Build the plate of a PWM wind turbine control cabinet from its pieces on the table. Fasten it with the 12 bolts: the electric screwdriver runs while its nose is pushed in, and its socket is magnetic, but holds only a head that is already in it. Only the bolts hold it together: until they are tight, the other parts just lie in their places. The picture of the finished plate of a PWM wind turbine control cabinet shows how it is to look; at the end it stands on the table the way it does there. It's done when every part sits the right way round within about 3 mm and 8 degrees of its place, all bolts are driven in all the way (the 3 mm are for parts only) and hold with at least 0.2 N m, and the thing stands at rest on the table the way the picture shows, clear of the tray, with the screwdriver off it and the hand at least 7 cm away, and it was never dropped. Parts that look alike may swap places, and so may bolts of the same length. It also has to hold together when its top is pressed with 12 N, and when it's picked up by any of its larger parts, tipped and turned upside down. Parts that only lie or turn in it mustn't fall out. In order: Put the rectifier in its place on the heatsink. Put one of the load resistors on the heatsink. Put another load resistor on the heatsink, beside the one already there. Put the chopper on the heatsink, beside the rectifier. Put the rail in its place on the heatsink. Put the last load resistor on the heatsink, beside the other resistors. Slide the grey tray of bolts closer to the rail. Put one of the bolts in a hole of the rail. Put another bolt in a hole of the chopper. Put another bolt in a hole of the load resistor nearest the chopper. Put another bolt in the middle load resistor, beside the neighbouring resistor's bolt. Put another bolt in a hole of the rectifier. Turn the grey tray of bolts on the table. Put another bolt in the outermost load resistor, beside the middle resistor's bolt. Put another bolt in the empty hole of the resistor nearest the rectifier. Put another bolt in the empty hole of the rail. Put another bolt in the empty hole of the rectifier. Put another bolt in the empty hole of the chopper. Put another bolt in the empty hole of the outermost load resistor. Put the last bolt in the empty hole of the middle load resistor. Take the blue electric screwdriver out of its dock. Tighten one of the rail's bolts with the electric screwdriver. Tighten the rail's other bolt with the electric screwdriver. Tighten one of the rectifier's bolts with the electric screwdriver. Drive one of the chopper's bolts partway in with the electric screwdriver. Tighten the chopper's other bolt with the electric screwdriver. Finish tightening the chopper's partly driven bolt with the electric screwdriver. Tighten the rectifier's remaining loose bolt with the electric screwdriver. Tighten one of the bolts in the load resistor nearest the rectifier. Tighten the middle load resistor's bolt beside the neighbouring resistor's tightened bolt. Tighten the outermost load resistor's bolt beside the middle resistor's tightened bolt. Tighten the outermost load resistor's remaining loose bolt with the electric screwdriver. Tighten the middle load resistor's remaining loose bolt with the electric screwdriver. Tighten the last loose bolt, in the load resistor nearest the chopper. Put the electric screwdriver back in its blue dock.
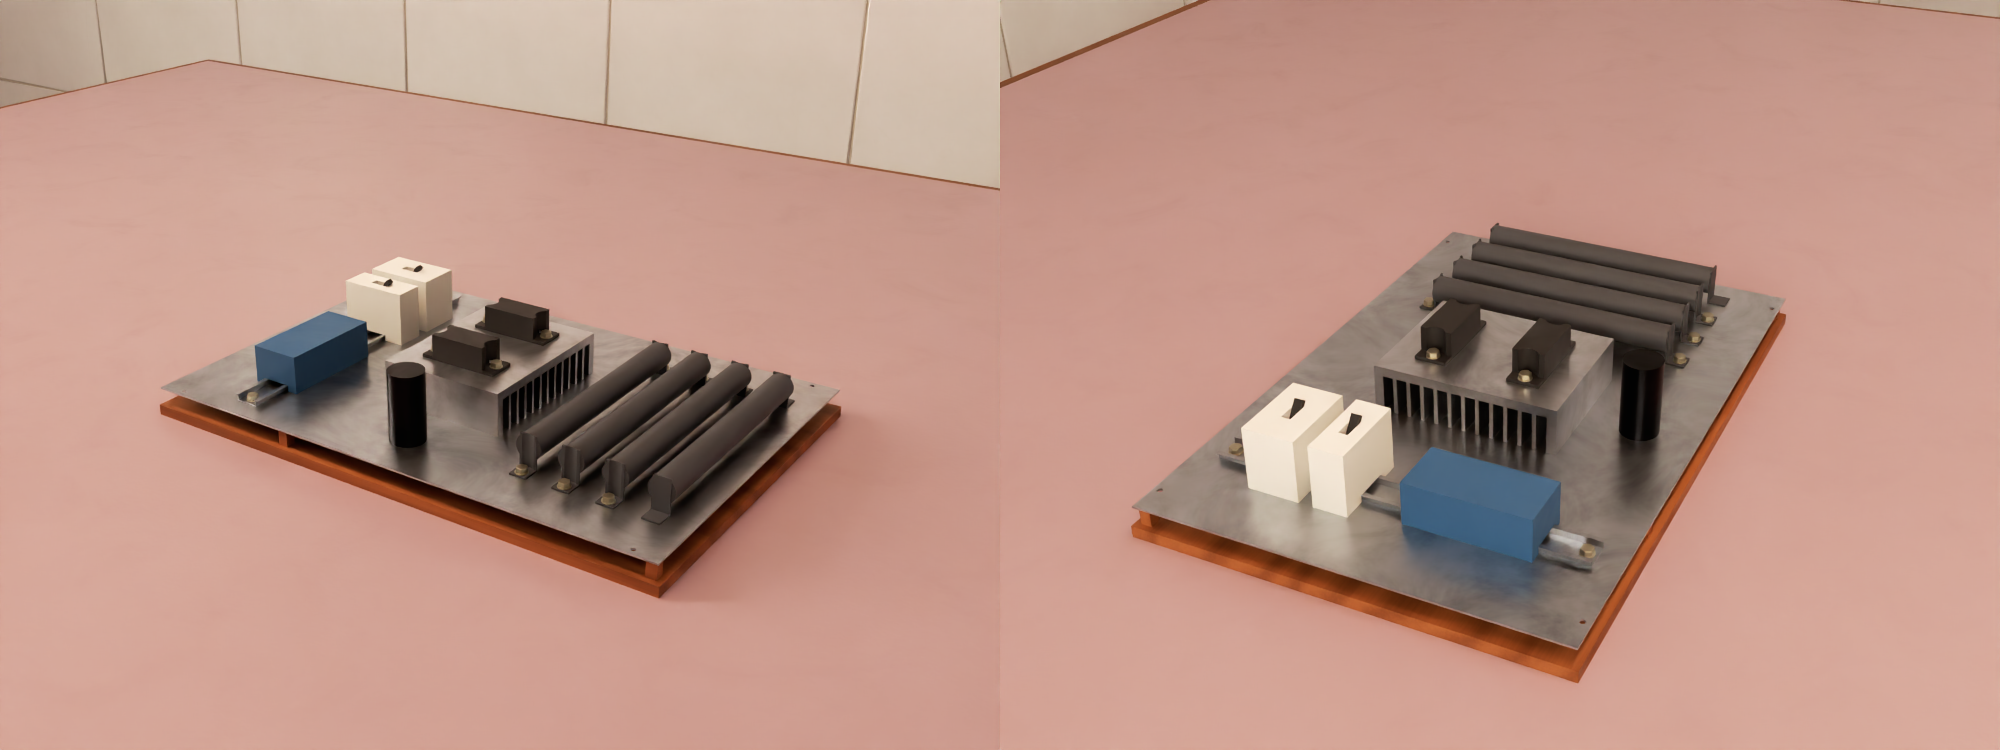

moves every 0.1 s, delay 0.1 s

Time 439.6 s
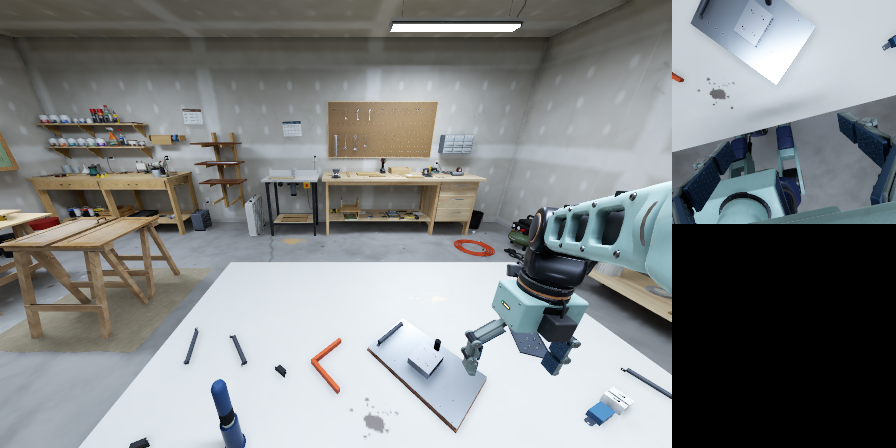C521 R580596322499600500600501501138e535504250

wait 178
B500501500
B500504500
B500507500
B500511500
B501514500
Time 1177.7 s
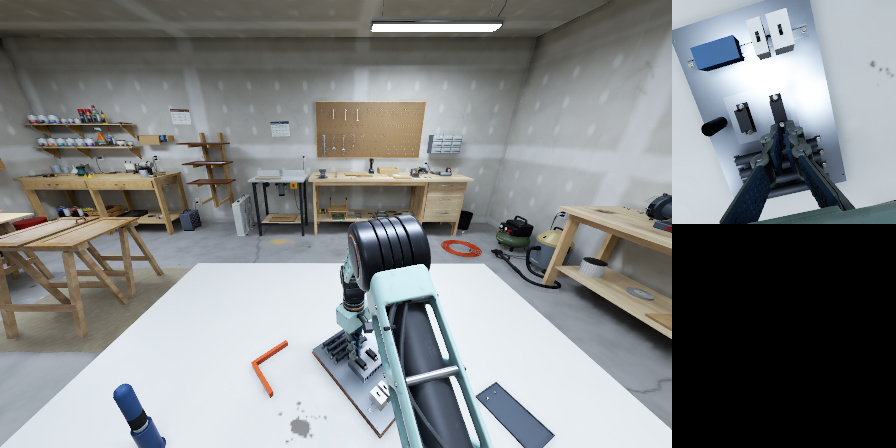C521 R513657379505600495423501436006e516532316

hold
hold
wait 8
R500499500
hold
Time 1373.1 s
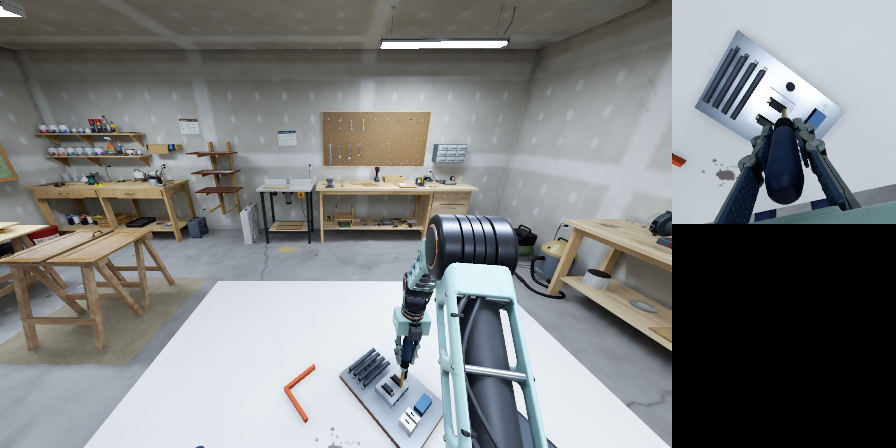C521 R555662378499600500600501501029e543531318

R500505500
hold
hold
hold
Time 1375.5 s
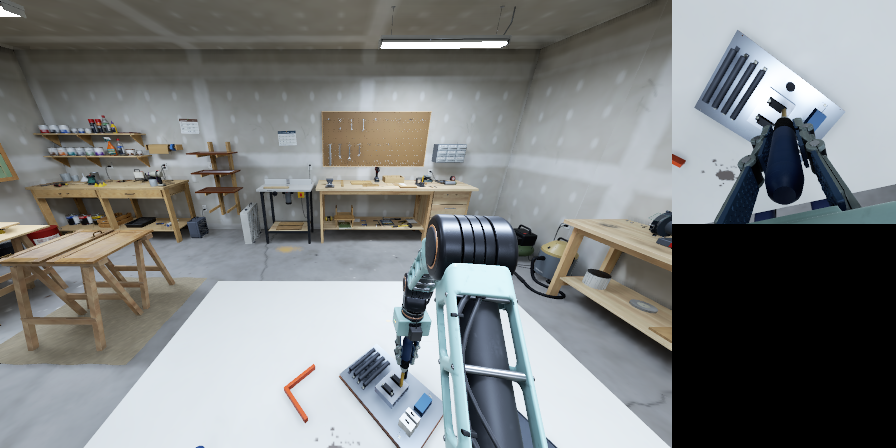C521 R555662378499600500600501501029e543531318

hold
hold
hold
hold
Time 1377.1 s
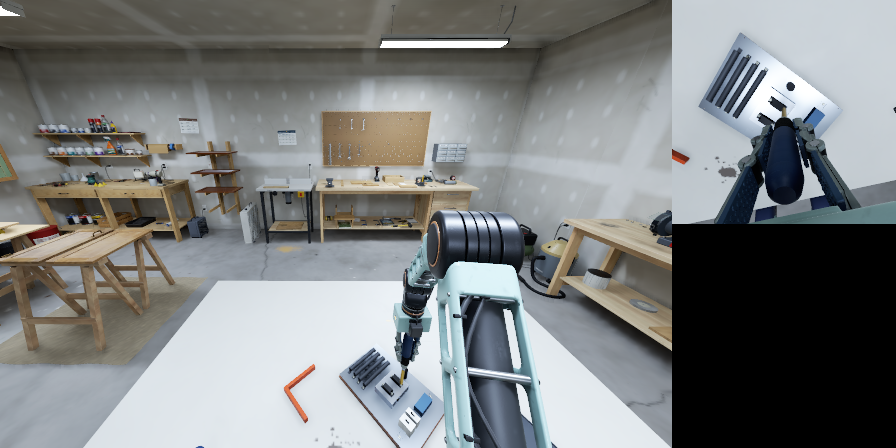C521 R555657378499600500600501501029e542529315

R498490497
R494492494
R492496491
R491500490
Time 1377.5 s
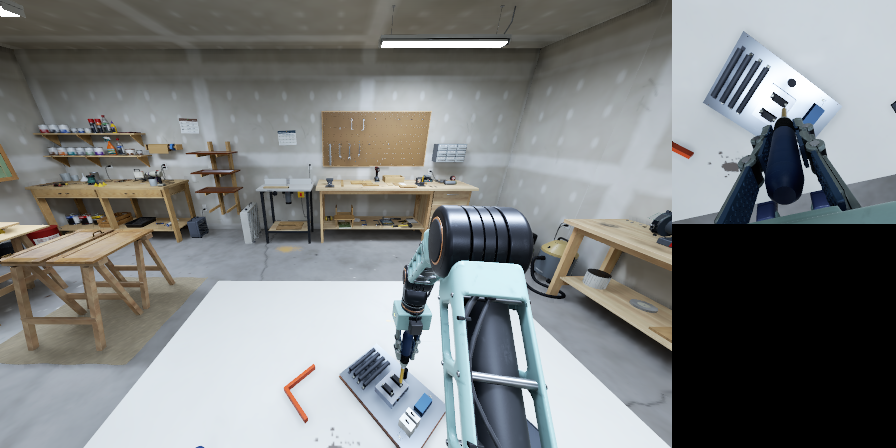C521 R552654375499600500600501501029e541525312

R490501489
R491502490
R493504492
R496506494
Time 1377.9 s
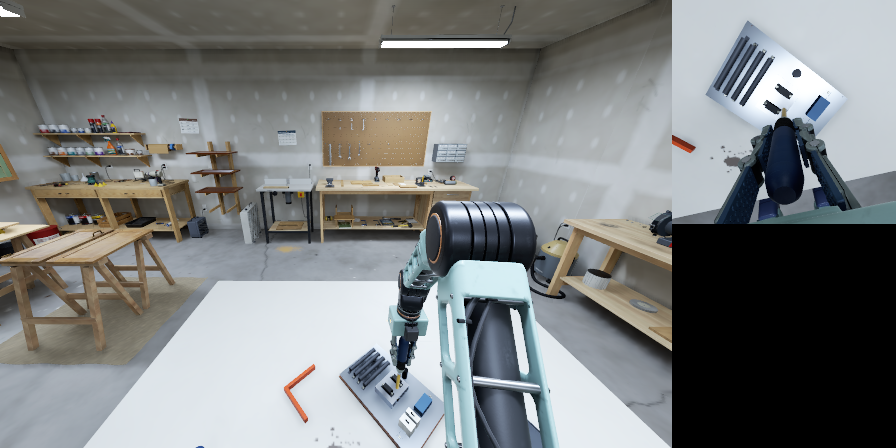C521 R549655372499600500600501501029e540524310

R498506497
R499505499
hold
hold
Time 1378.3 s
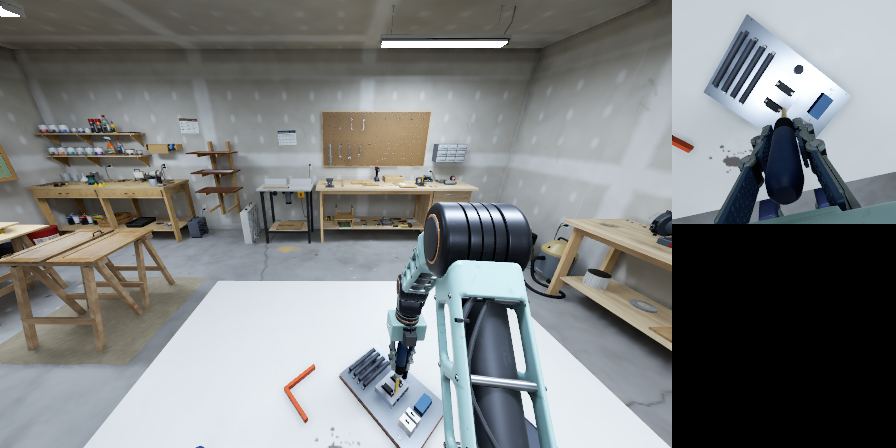C521 R548658370499600500600501501029e539525311

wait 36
R498500500
R495501499
R494502499
R495502500
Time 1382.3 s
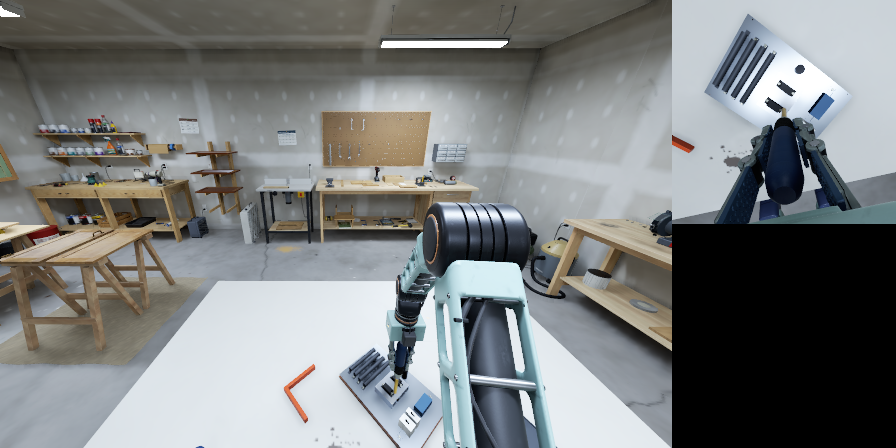C521 R547658370499600500600501501029e539525311

R497501501
R498500501
hold
hold
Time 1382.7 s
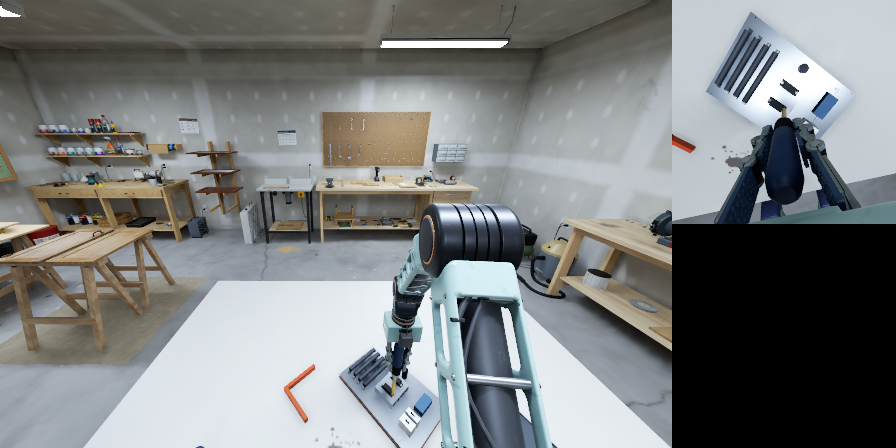C521 R546659370499600500600501501029e538525312

hold
hold
hold
hold
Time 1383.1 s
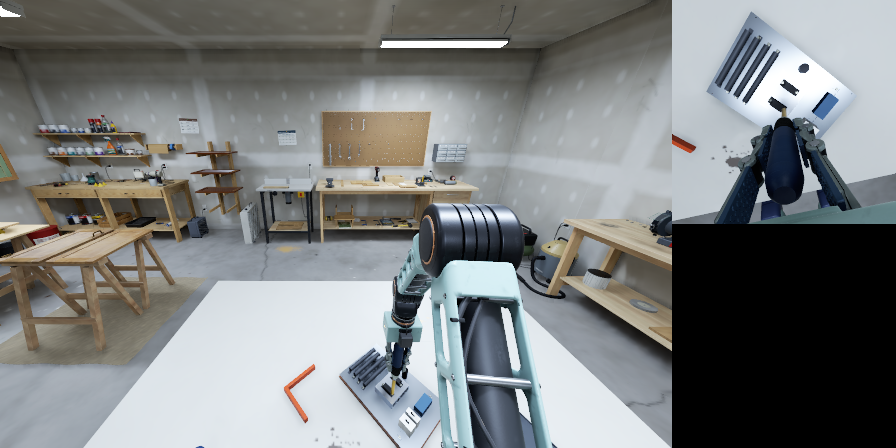C521 R545659370499600500600501501029e538525312

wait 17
R500500500
hold
R500500500
R500500500
R500501500
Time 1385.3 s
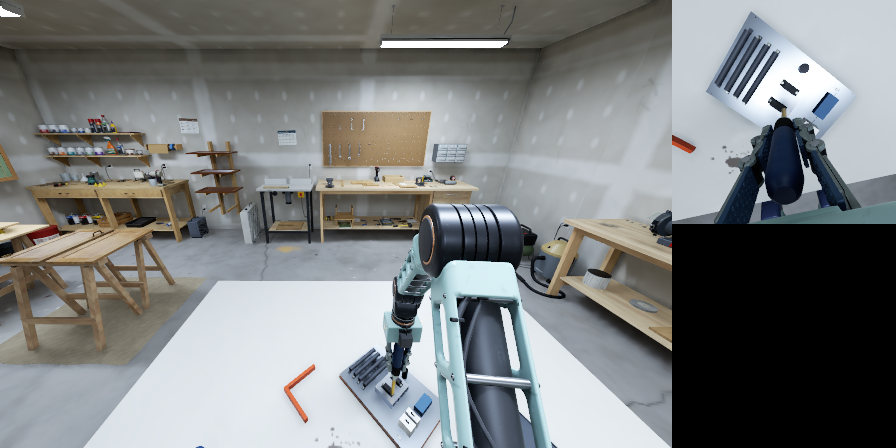C521 R545659370499600500600501501029e538525312

hold
hold
hold
R500501499
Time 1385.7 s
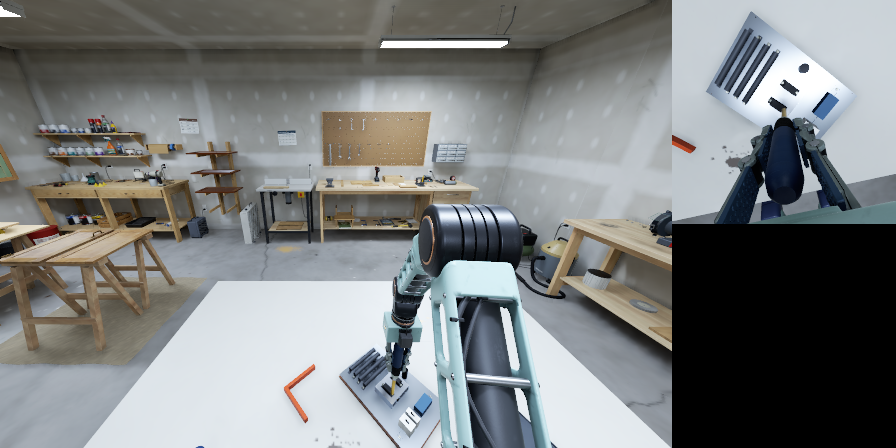C521 R546659371499600500600501501029e538525312

R501500499
hold
hold
hold
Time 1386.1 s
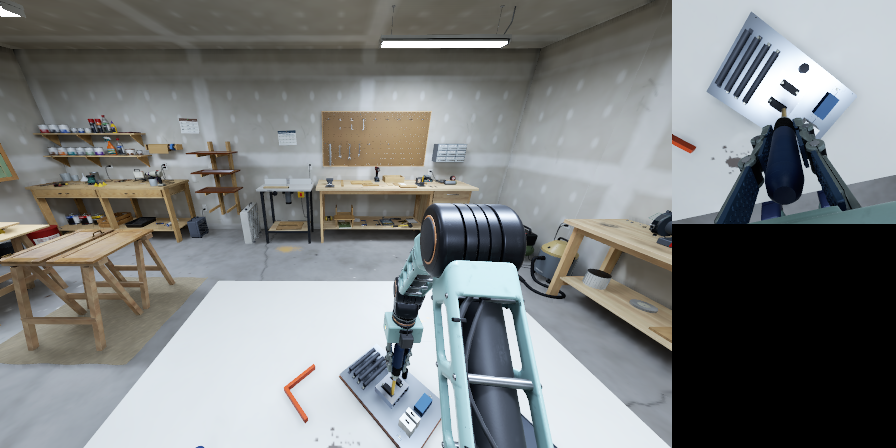C521 R546659370498600500600502501029e539525312

hold
hold
hold
hold
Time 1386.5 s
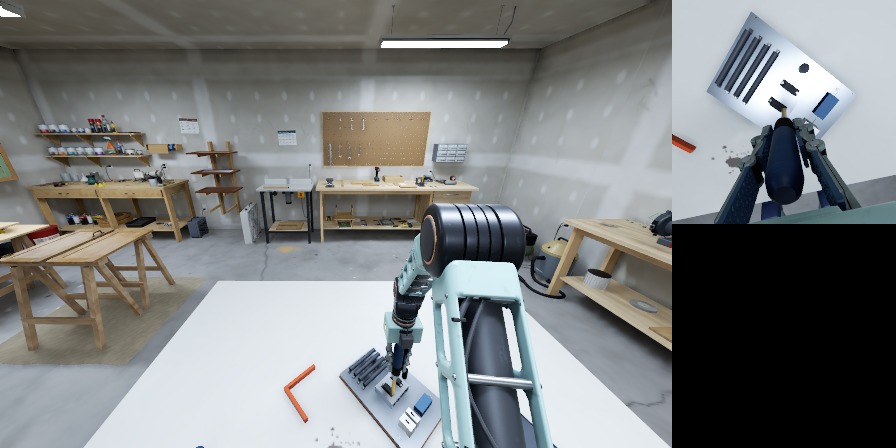C521 R546659370498600500600502501029e539525312

hold
hold
hold
hold
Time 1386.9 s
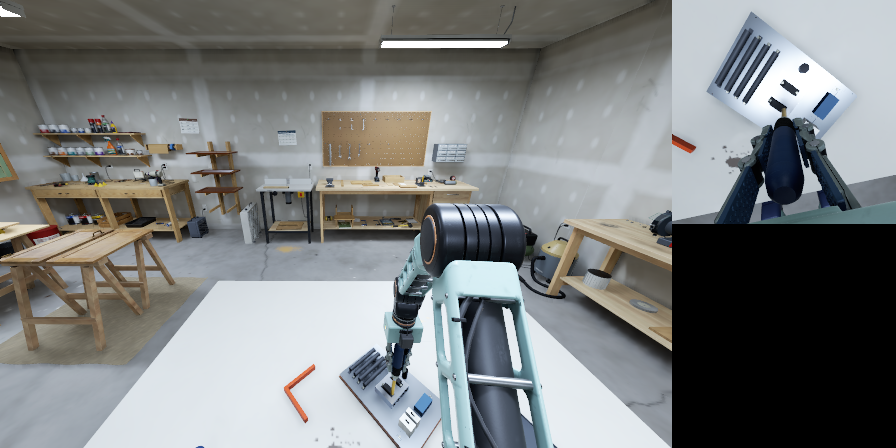C521 R546659370498600500600502501029e539525312

hold
hold
hold
hold
hold
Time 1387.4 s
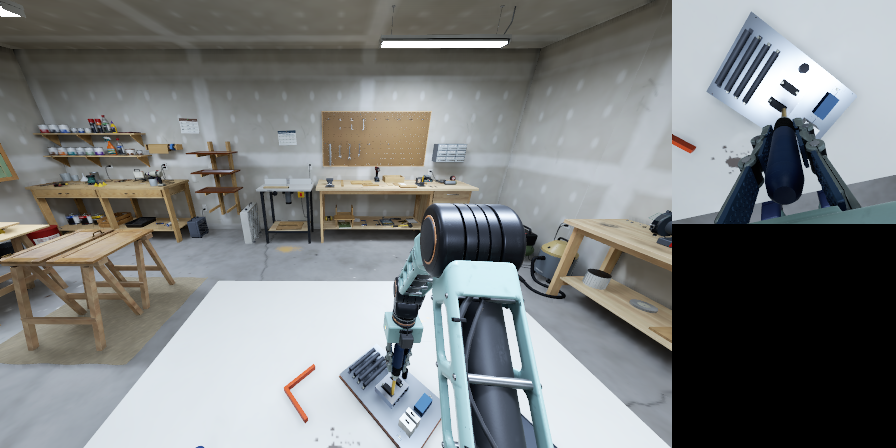C521 R546659370498600500600502501029e539525312

hold
hold
hold
hold
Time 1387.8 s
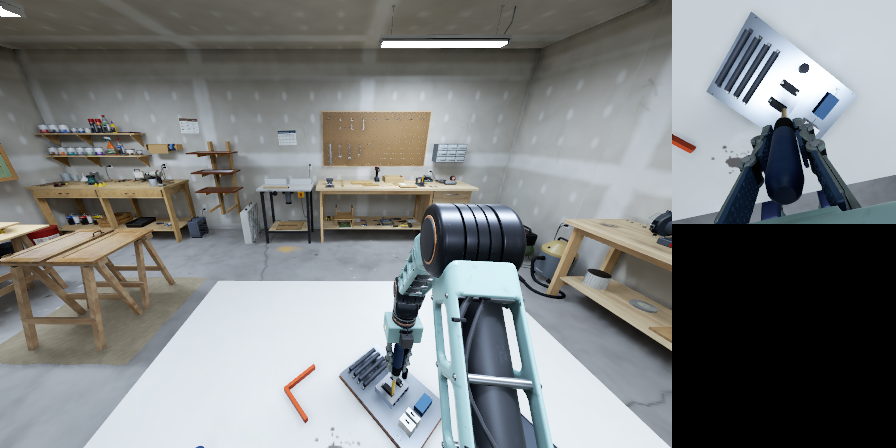C521 R546659370498600500600502501029e539525312

hold
hold
hold
hold
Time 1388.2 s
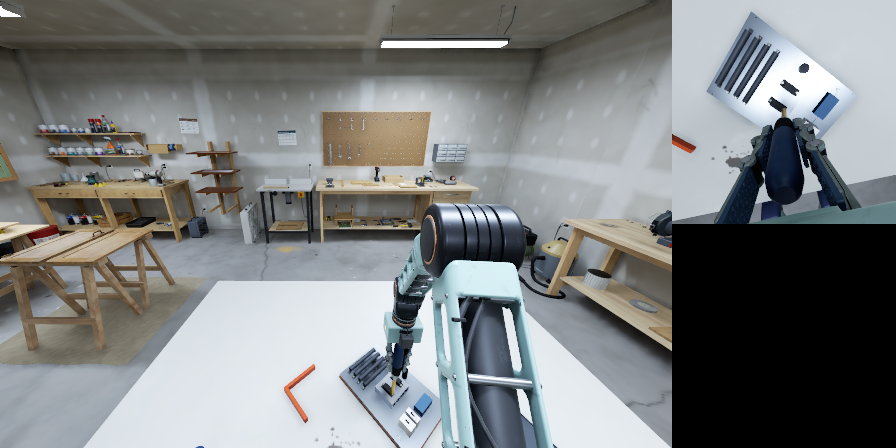C521 R546659370498600500600502501029e539525312

hold
hold
R501500499
hold
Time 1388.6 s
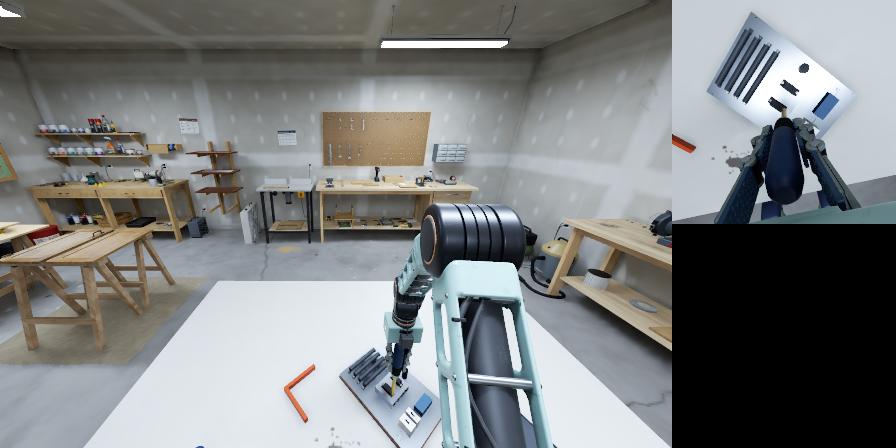C521 R546659370498600500600502501029e539525312

hold
hold
hold
hold
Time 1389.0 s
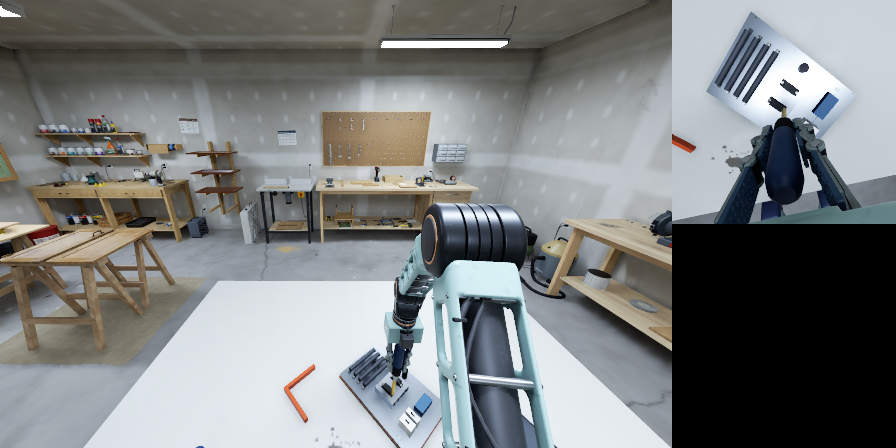C521 R546659370498600500600502501029e539525312

hold
hold
hold
hold
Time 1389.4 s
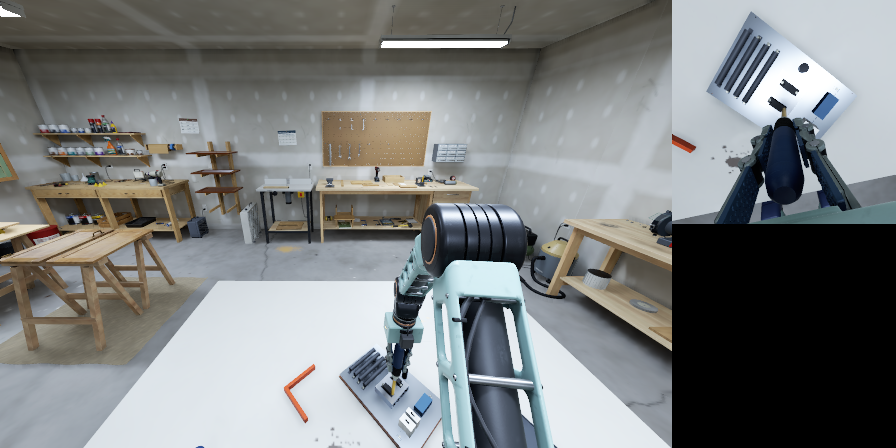C521 R546659370498600500600502501029e539525312

hold
hold
hold
hold
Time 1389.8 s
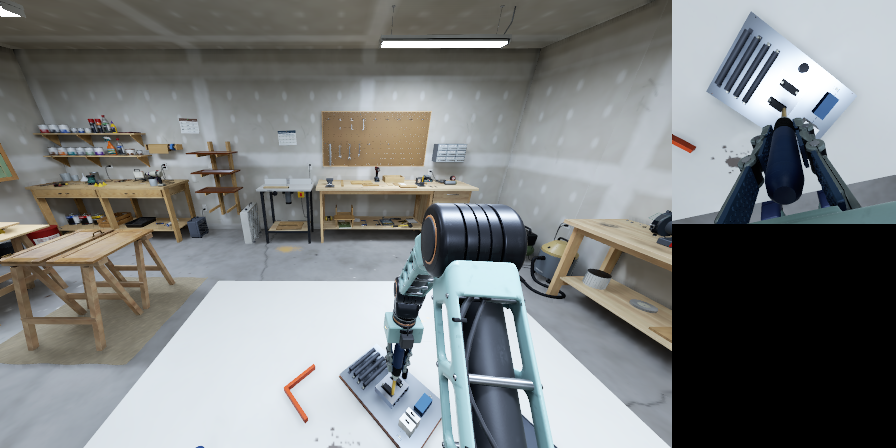C521 R546659370498600500600502501029e539525312

hold
hold
hold
hold
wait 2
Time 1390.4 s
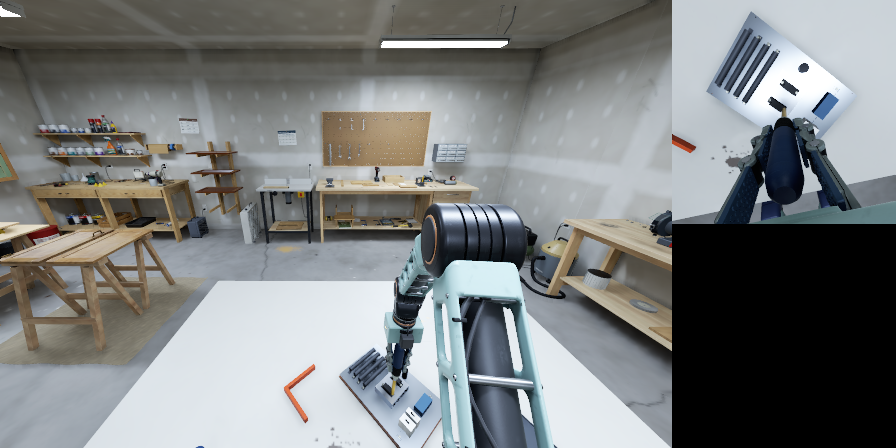C521 R546659370498600500600502501029e539525312

hold
hold
hold
hold
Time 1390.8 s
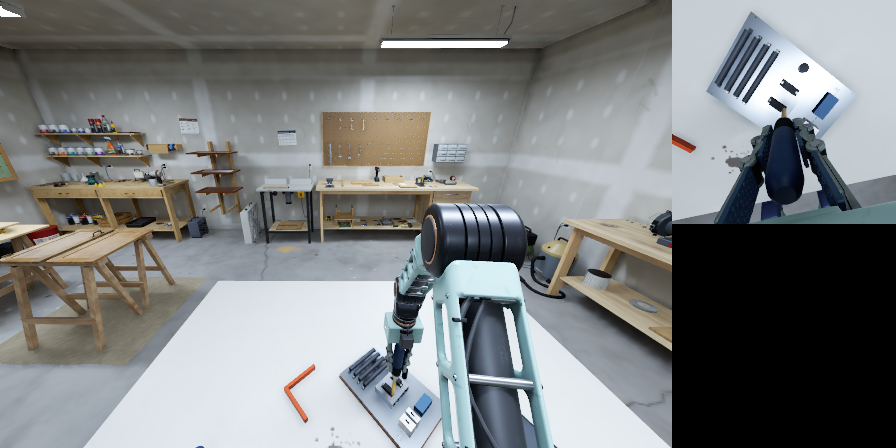C521 R546659370498600500600502501029e539525312

hold
hold
R500502500
R500503500
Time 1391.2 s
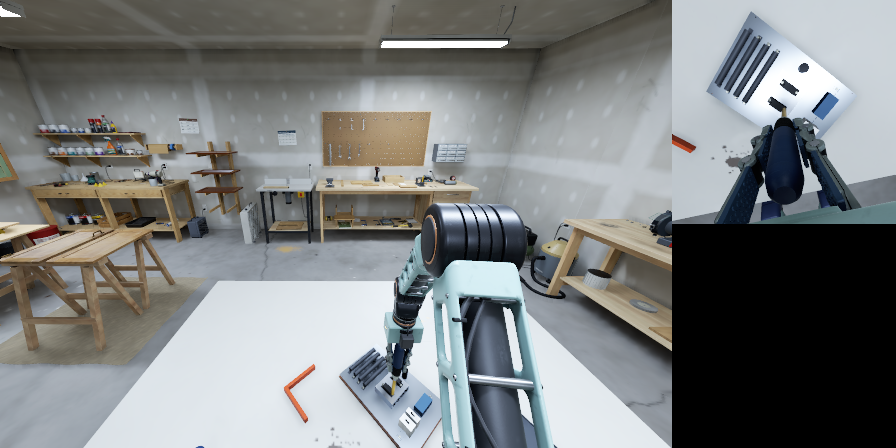C521 R546659370498600500600502501029e539525312

hold
R500504500
hold
hold
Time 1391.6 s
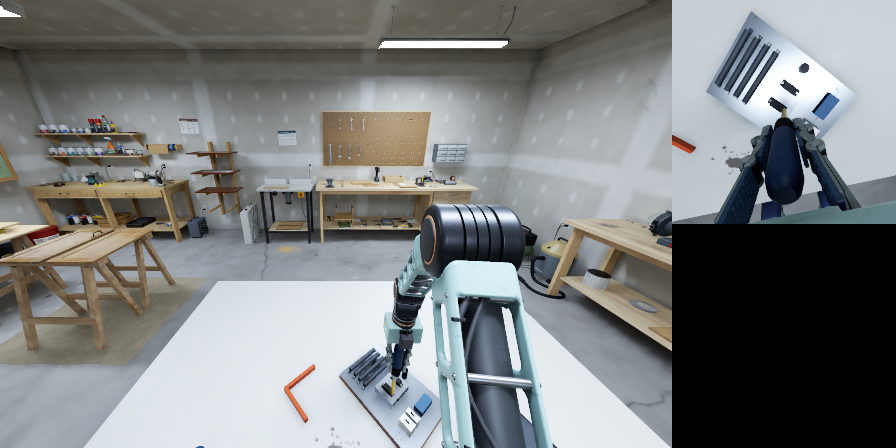C521 R546660371498600500600502501029e539525312

R500504500
hold
R500504500
hold
R500504500
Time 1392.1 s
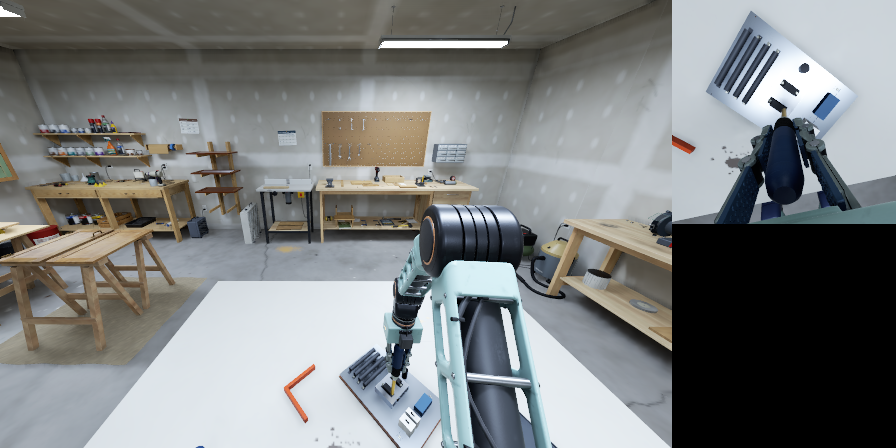C521 R546660371498600500600502501029e539526313

R500505500
hold
hold
hold
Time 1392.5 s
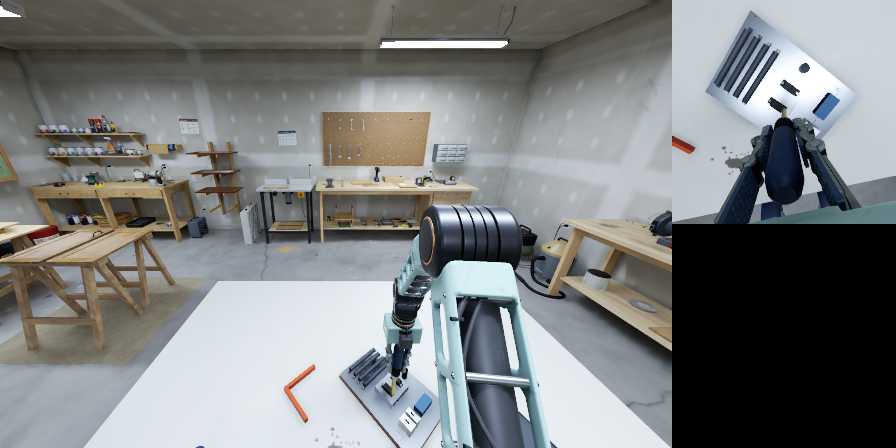C521 R546660371499600500600501501029e539526313

hold
R500505499
hold
hold
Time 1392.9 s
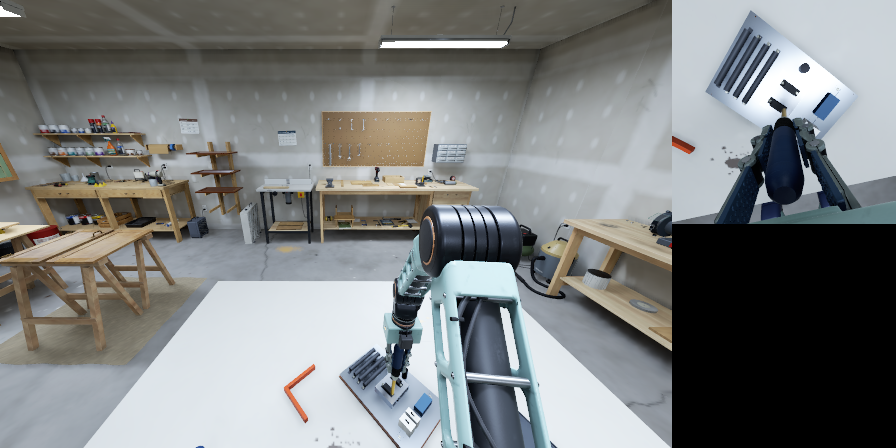C521 R546660371499600500600501501029e539526313

hold
hold
R500504500
hold
R500505500
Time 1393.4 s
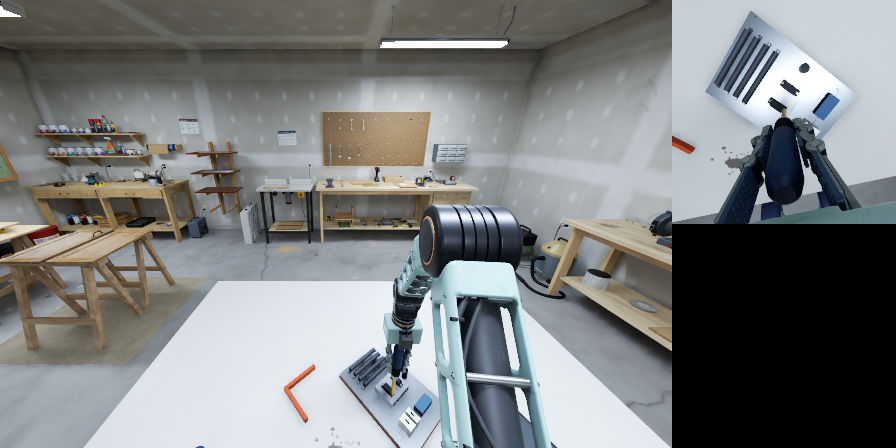C521 R546660371499600500600501501029e539526313

hold
hold
hold
hold
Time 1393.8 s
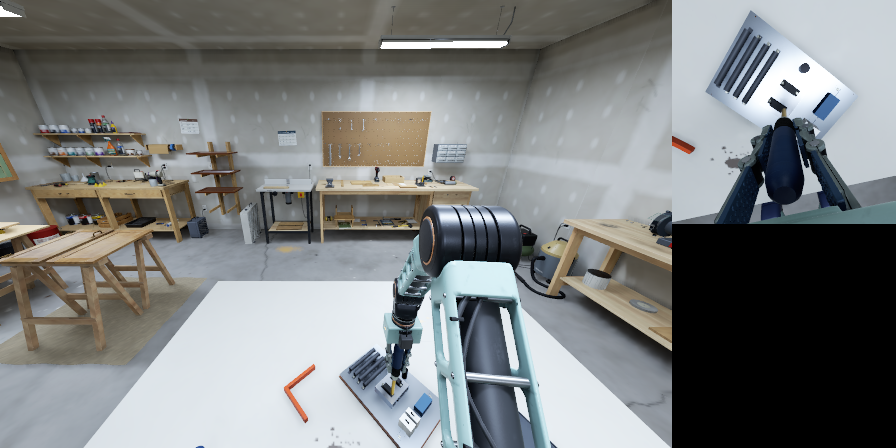C521 R546660371499600500600501501029e539526313

hold
hold
hold
hold
hold
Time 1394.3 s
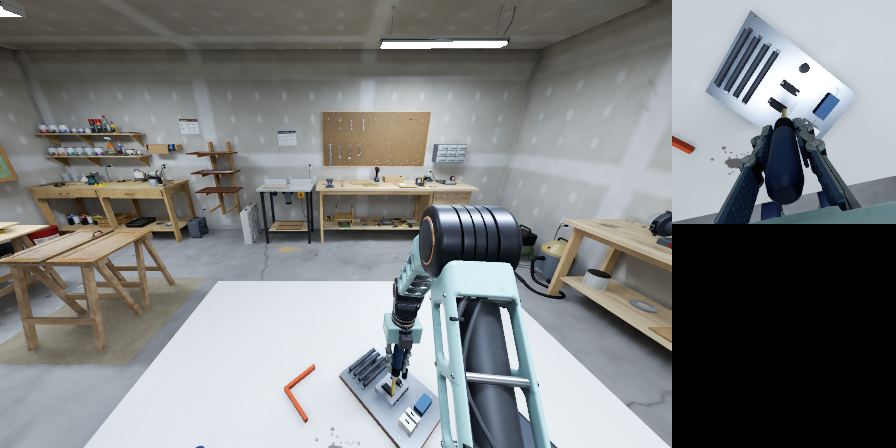C521 R546660371499600500600501501029e539526313

hold
hold
hold
hold
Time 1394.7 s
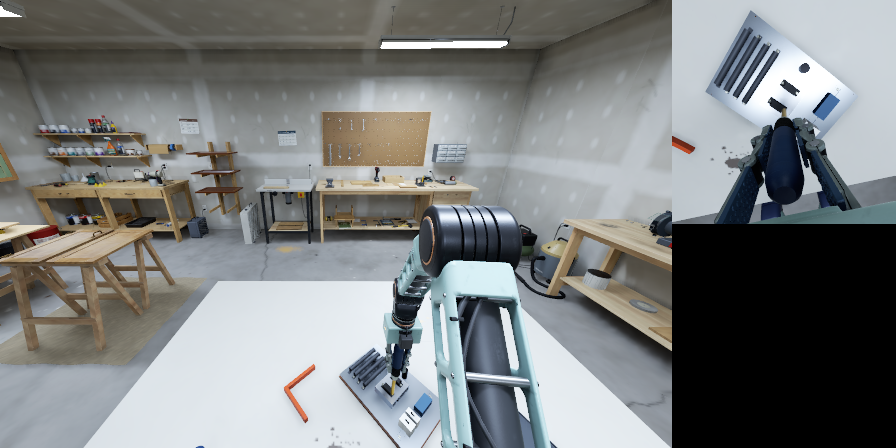C521 R546660371499600500600501501029e539526313

hold
hold
hold
hold
